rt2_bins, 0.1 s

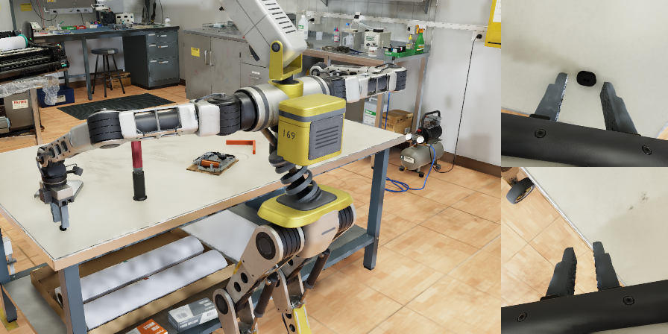R 298 -440 167, 0 -1 -100, 91 -42 0, 22. L 404 560 29, 0 0 -100, -100 -10 0, 42. Base. Camera -965 1014 730, 70 -61 -37, -66 -75 1

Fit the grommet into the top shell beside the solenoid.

0 128 128 128 128 128 128 205 128 128 125 128 128 128 159 128 128 128
